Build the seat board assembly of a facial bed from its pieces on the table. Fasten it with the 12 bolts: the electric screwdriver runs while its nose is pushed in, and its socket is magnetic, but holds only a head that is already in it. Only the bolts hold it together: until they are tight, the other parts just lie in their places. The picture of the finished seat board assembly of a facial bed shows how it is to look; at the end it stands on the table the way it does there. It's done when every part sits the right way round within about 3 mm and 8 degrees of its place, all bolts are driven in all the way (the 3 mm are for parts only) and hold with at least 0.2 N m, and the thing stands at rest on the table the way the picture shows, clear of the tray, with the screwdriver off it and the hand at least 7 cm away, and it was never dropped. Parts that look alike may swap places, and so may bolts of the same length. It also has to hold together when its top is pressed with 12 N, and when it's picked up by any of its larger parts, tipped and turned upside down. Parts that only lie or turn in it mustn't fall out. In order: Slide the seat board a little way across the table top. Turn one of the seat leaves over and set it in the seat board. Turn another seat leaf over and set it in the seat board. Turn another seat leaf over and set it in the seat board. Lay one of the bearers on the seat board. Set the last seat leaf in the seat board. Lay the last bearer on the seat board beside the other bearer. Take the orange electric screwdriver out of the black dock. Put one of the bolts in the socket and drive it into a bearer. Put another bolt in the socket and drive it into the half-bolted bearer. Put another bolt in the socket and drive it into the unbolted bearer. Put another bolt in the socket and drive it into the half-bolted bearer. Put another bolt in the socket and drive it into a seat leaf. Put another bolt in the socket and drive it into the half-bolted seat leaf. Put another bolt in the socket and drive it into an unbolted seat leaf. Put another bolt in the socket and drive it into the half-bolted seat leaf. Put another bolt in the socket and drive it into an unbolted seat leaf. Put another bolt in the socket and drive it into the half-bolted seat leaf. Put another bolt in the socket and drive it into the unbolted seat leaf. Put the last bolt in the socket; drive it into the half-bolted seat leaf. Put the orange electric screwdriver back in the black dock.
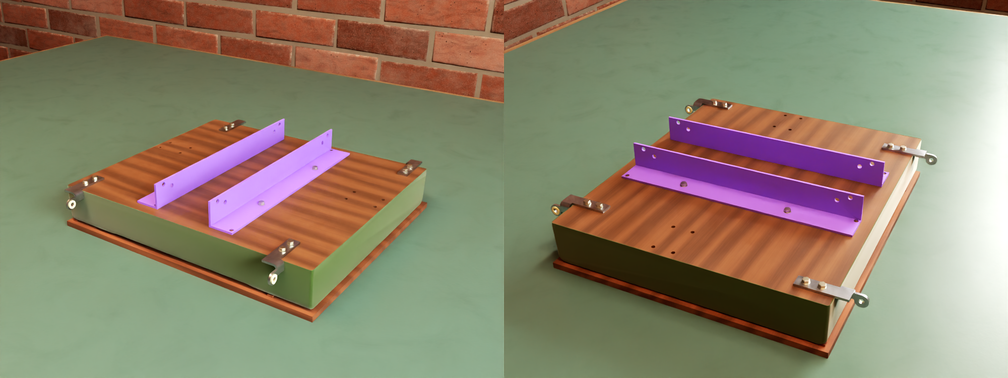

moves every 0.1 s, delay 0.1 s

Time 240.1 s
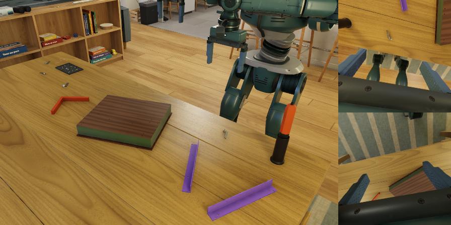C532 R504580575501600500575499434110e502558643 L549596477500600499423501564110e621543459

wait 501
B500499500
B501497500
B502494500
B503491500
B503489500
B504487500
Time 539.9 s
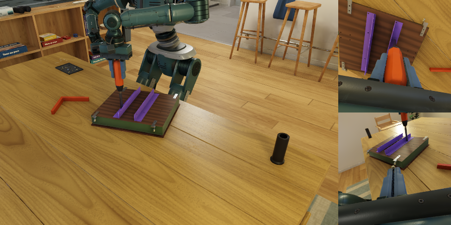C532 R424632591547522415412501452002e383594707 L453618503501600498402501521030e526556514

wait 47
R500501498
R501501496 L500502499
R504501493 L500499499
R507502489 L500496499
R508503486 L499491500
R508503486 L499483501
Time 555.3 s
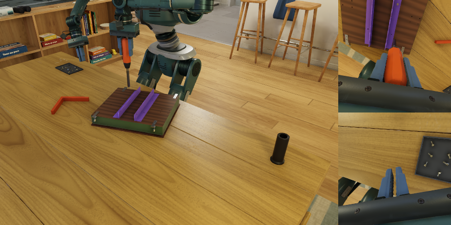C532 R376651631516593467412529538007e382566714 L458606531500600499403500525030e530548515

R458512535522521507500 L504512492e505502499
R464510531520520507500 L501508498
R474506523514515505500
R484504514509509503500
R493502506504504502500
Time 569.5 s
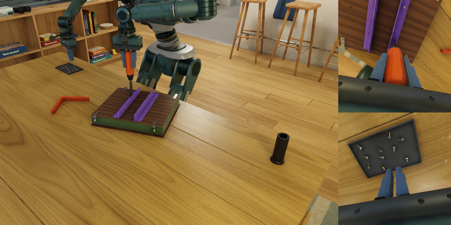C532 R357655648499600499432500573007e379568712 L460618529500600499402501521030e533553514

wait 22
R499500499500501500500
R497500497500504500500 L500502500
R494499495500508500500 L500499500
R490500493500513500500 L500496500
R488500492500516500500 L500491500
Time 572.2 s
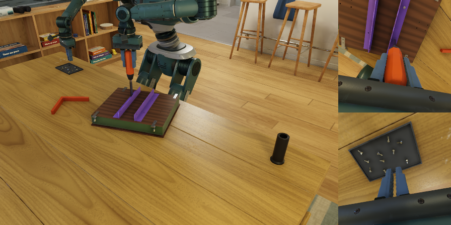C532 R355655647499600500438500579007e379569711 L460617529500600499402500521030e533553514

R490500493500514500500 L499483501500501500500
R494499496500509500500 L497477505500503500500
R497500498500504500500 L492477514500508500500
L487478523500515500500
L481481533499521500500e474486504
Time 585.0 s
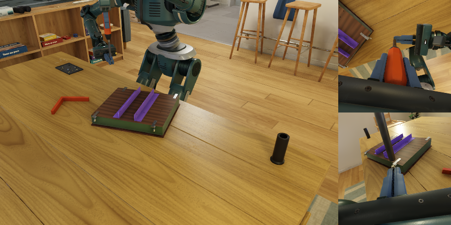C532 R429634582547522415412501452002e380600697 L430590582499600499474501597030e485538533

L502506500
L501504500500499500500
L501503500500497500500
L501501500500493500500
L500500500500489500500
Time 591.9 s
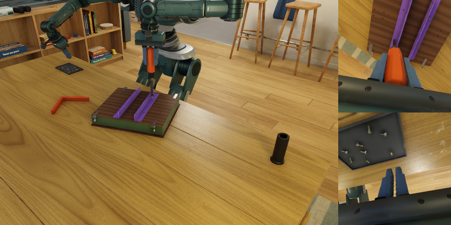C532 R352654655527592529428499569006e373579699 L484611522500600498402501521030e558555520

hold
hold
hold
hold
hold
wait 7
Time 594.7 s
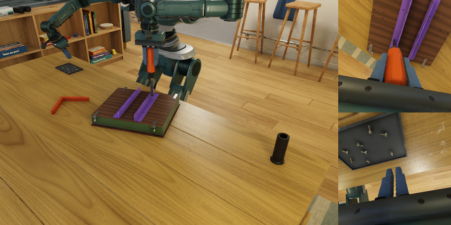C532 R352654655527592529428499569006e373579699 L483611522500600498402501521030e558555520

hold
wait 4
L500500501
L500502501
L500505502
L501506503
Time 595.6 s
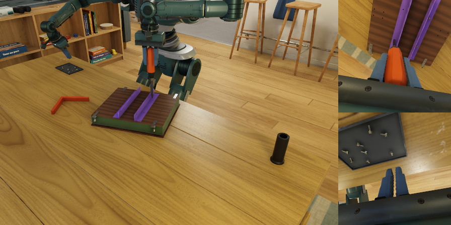C532 R352654655527592529428499569006e373579699 L483612522500600498402501521030e558556519

L501506502
L500504501
L499502501
L499501501
hold
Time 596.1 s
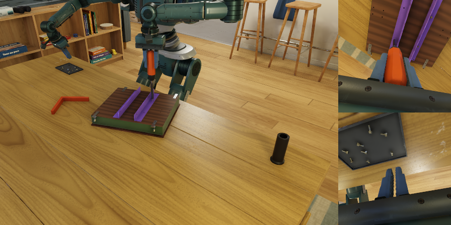C532 R352654655527592529428499569006e373579699 L484615523500600498402501521030e558557519

hold
L500499500
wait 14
L500500500
L501501500
L501501500
L500501500
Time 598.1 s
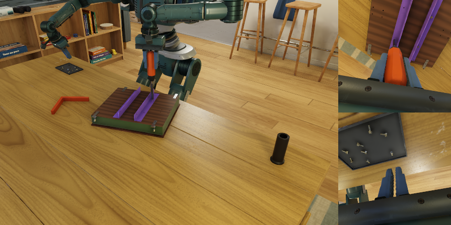C532 R352654655527592529428499569006e373579699 L484616523500600498402501521030e558557519

hold
L500500500
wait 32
L500501500
R500503500 L500502500
R500508500500501500500 L500503500
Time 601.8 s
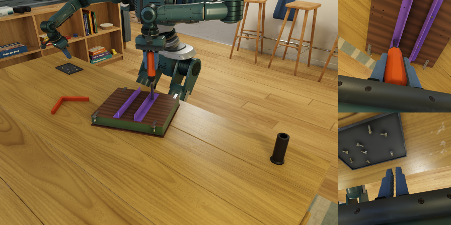C532 R352654655527592529428499569006e373579699 L484616523500600498402501521030e558557519

R500513500 L500505500
R500517499500501500500 L500506500
R500516499 L500506500
R500512500500501500500
R500509500
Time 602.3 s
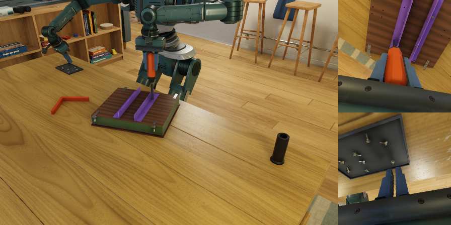C532 R352661655528592529429499570006e373581697 L484617523501600498402501521030e558557519

R500506500
R500504500
R500503500
L500505500
R499500499500500500497
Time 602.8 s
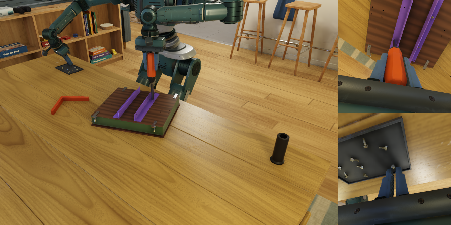C532 R352664655528592529429499571006e373583696 L484617523501600498402501521030e558557519

hold
L500505500
hold
R500500500500500500497
hold
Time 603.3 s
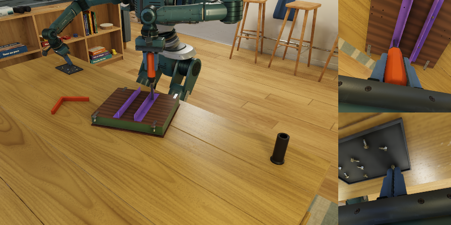C532 R352664655528592529429500571002e373583696 L484617523501600498402501521030e558557519

hold
hold
R500499500 L499505500
R500496500
R501493498 L500505500
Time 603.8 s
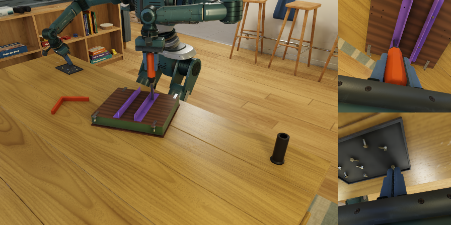C532 R352664655528592529429500571002e373583696 L483618523501600498402502521030e557557519

R505487494497498499500
R512483488493495497500
R521483479487491495500
R529483469482487494500
R534484464479486494500
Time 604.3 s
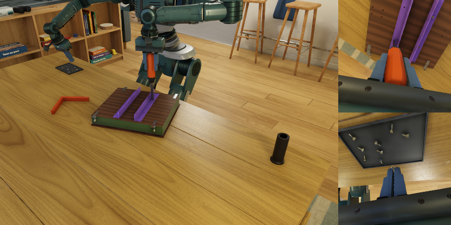C532 R359656648530594518423513562002e374579700 L483618523501600498402501521030e557558519

R535484462478485494500
R535485462477484495500
R535485461476484496500
R536485460476485498500
R535484460476485500500e499497500
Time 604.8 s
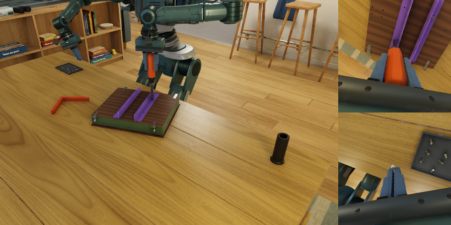C532 R378648627536592488411539525002e375577703 L483618523501600498402501521030e557558519

R535483461475485501500 Le501498501
R535482461475486502500
R535483462475487504500
R535484462475487505500
R535483462475487507500
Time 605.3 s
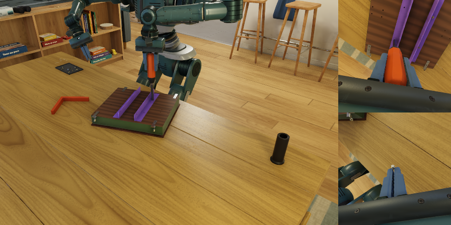C532 R397639605539581457408535482002e374578702 L484618523501600498402501521030e557557519

R535482462475488508500
R534483464476490509500
R530485467478491509500
R523488475484493507500
R515492484490496504500
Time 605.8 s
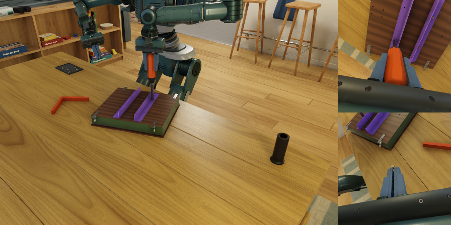C532 R415630586539564433411506454002e372585694 L484618523501600498402501521030e558557519

R507496492494498502500
hold
hold
hold
hold
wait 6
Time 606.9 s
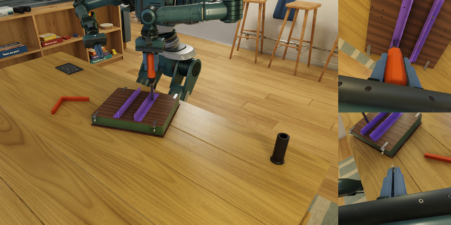C532 R417628583539560430412500452002e372588692 L484618523501600498402501521030e557557519

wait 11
R501501499 L500503500
R502502497 L500501500
R503504494 L500499500
R505507491 L500496499
R506510489 L499492499
R506511489e500509486 L498485500
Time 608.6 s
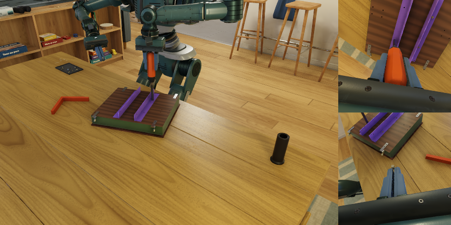C532 R419630580539560430412500452002e372591689 L484617523501600499402501521030e558557519

R506510490 L495479501499502500500
R504507492 L487478503500505500500
R503505496 L478479506500509500500
R501502499 L467483510500514500500
L459487514500518500500
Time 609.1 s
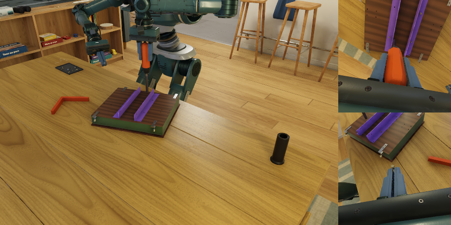C532 R421634576539560430412500452002e372595683 L476606524500600498405501531030e552552518

L456489517500520500500
L457489519500520501500e454488497
R500500500 L458487523500521501500
L460486525500521501500
L463486527500521500500
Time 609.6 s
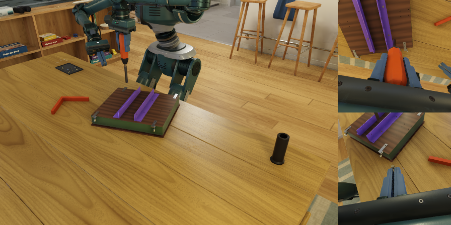C532 R421634576539560430412500452002e372595683 L453600535500600498424501565030e527546515

L465486529500521500500e459490509
L468486532500521501500
L470487534500521501500
L471487536500521500500
L471488539500520500500
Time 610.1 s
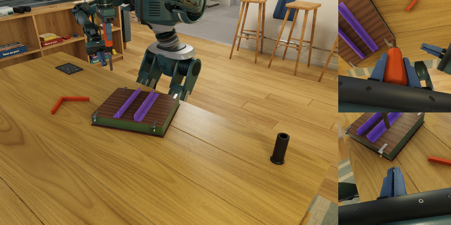C532 R421634576539560430412500452002e372595683 L435593552499600499455501589030e505542521

L474488541500520500500e465491521
L478489539500518500500
L484493532500515501500
L490497524501511501500
L495501514501506500500
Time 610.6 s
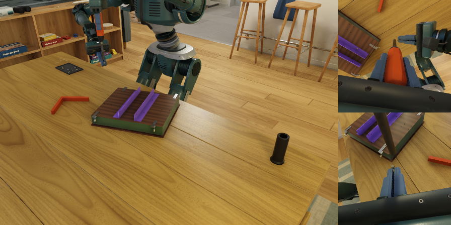C532 R421634576539560430412500452002e372595683 L423588572498600499487501599030e487539531

L498502505500502500500
L499501501
hold
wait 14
L501500500
L501502500
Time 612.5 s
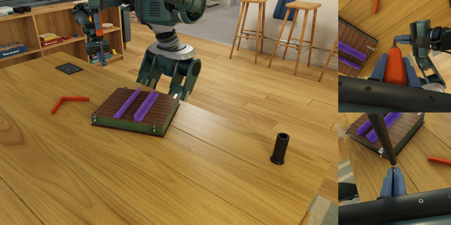C532 R421634576539560430412500452002e372595683 L422589574498600499490500600030e484539533

L502504499
L503507499
L503508500
L502506500
L501504500500499500500
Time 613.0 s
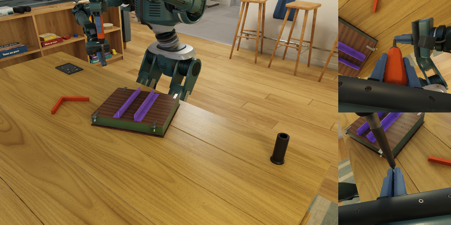C532 R421634576539560430412500452002e372595683 L423593574498600499490500600030e485541532

L500503500500497500500
L500502501500494500500
L500501500500490500500
L500500500500487500500
R500498500 L500500500500486500500
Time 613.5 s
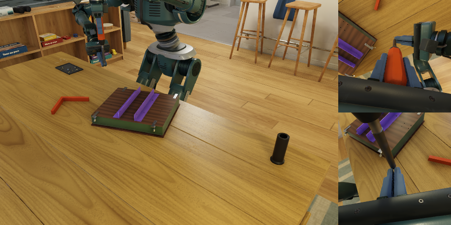C532 R421635576539560430412500452002e372595683 L423594574498600499479500598030e485541532

L501501500500486500500
L501501500500488500500
L501501500500492500500e502496501
L500501500
L500500500500502500500
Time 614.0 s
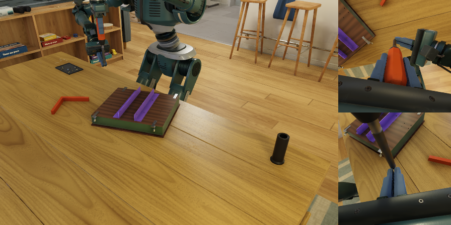C532 R421635576539561430412500452002e372596683 L423594574498600499459500591030e485539532

L500501500500504500500
L500501500500503500500
L500501500500502500500
hold
hold
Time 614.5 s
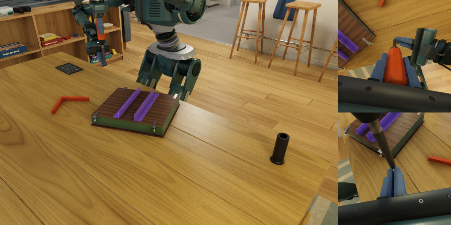C532 R421635576539561430412500452002e372596683 L423594574498600499463500593030e485539532

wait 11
L500501500500499500500
L500501500500495500500
L500501501500490500500
L500501500500484500500
L501501500500479500500
L500500500500476500500
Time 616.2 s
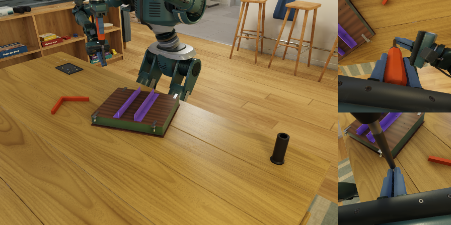C532 R421634575539560430412500452001e372596683 L423594574499600499450500587030e485539532

L500500500500475500500
L500500500500476500500
L500499500500476500500e501491503
L500499500500475500500
L501499501499475500500
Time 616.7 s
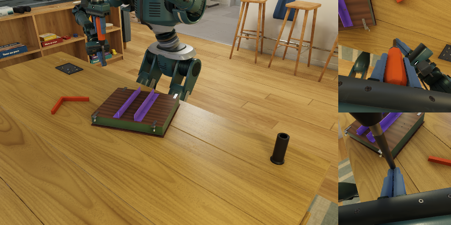C532 R421634575539560430412500452000e372595683 L424594574500600499417500555030e486536533

L500500500499475500500
L500499500500475500500
L500499499500476500500
L501499500500477500500
L501499500499481500500
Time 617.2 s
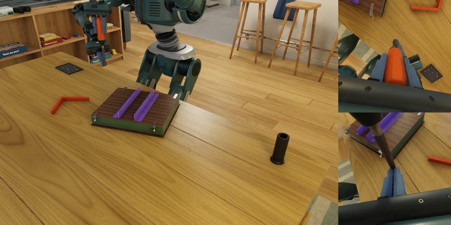C532 R421634576539560430412500452001e372595683 L424594575500600499401501511030e486533534

L500499500499488500500
hold
L500500499500501500500
L500500499500504500500
hold
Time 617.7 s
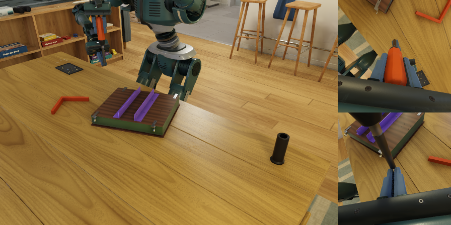C532 R421634576539560430412500452002e372595683 L424594575501600499400500492030e487532535

L500499500499502500500
hold
hold
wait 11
R501500500500500500515
R501500500500500500505
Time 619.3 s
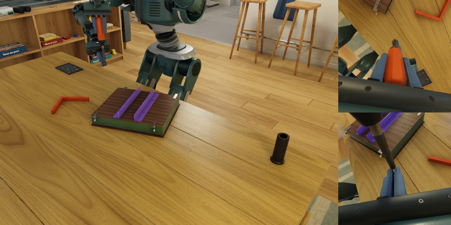C532 R421634576539560430412500452002e372595683 L424594575501600499400501496030e487532535

R500500500500500500505
hold
hold
L500497501
R500500501 L500494501
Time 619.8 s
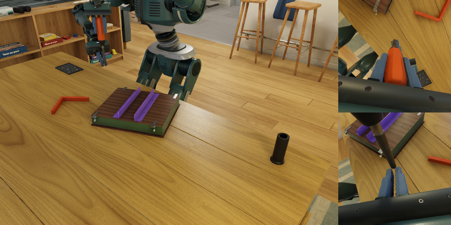C532 R421634575539560430412500452006e372595683 L424594574501600498400500496030e487532535

R500499503 L501491501
R498496505 L501490501
R496493507 L500491500
R495492508
R496493507 L500498500
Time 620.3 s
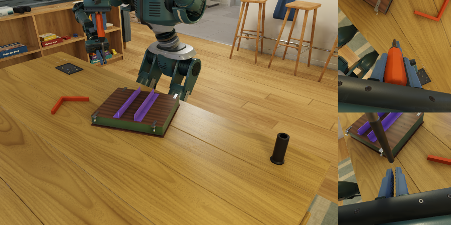C532 R420632578539560430412500452006e372593685 L424590575500600498400500496030e487531535

R497495505
hold
L500499500
hold
hold
hold
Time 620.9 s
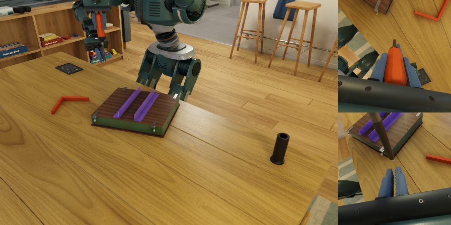C532 R419631580539560430412500452006e372591688 L424590575501600498400500496030e487531535

hold
hold
hold
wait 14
R498501502502503498500 L503500495e504497499
R494503505505506494500 L507501489500501500500
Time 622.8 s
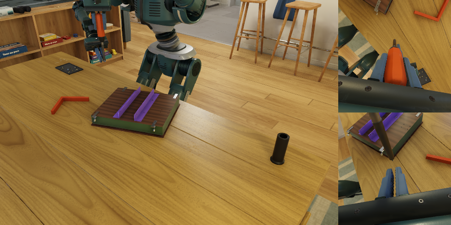C532 R419631580539560430412500452006e372591688 L424590575501600498400500496030e487531535

R488505510510512489500 L514504478500502500500
R482507514514518484500 L522507467500503500500
R479509517516522481500 L527508461500503500500
R477510519518524479500 L529508459500504500500
R477510519518525479500 L529507459500504499500e538508482
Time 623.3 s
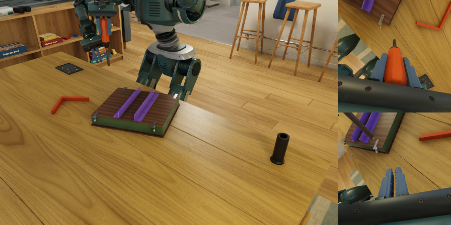C532 R412634586535565433407529479006e373587694 L433594561500600498400500500030e499533527

R478509519517526480500 L528507460500504499500
R478509518517526481500 L527507460500504500500
R477509518517527481500 L527507459500504500500
R477509518517528481500 L527507459500503499500e535510493
R478510518516528482500 L527507460500503499500
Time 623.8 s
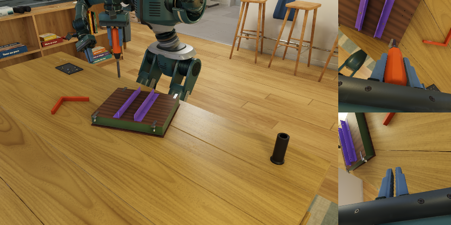C532 R400639597530573439429560537006e375581702 L448598538500600499400500507030e520539518

R478510518516528482500 L528507460500504500500
R478509519515529483500 L529508459500504500500
R477509519515530484500 L528508458499504500500e529509500
R478508519515530484500 L526506458499504500500
R478509519514530484500 L525505460500503500500
